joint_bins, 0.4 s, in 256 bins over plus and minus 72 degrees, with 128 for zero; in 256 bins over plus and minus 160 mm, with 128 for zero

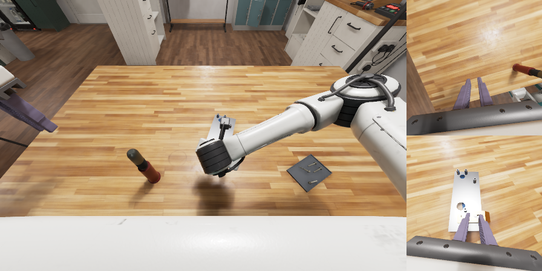R joints 83 14 -110 121 -131 99 -42, 399 -75 51, 50 -21 -84, -43 -90 -4, 25. L joints 71 80 -51 106 93 -111 17, 380 442 232, 0 0 -100, -14 -99 0, 20. Torso joints 329. Base. Head 0 55. Camera 142 0 527, 57 0 -82, 0 -100 0

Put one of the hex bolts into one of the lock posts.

128 128 128 128 128 128 128 39 128 128 128 128 128 128 128 40 128 128 128 128 128 128
